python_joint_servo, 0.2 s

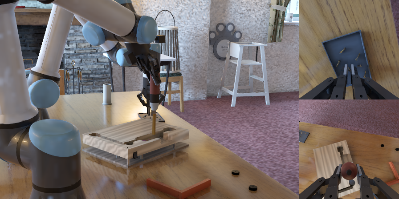R joints 33 -9 120 137 100 20, 422 -72 272, 46 9 -88, 19 -98 0, 33. L joints -11 18 119 137 90 55, 572 380 39, -1 -1 -100, 91 -41 -1, 7. Camera -56 -1439 525, 32 92 -22, 95 -32 2
right.servo_j([0.584, -0.153, 2.095, 2.393, 1.751, 0.351])
right.gripper.move(0.033)
left.servo_j([-0.192, 0.312, 2.084, 2.395, 1.567, 0.961])
left.gripper.move(0.007)

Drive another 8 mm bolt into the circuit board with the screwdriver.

right.servo_j([0.584, -0.154, 2.094, 2.392, 1.751, 0.351])
right.gripper.move(0.023)
left.servo_j([-0.193, 0.310, 2.087, 2.397, 1.566, 1.012])
left.gripper.move(0.008)
